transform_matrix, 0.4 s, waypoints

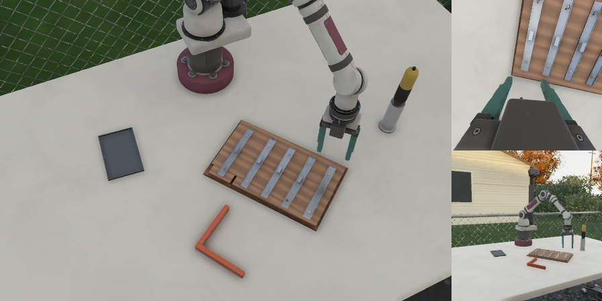R 442 167 67, 8 0 -100, -74 -67 -6, 62. Camera 942 -368 1071, -51 23 -83, 42 91 0
matrix: 0.663 -0.744 0.079 0.442 -0.747 -0.665 0.005 0.167 0.049 -0.062 -0.997 0.067; gripper: 0.062

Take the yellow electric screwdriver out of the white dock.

matrix: 0.851 -0.419 0.316 0.376 -0.445 -0.895 0.014 0.239 0.277 -0.153 -0.949 0.115
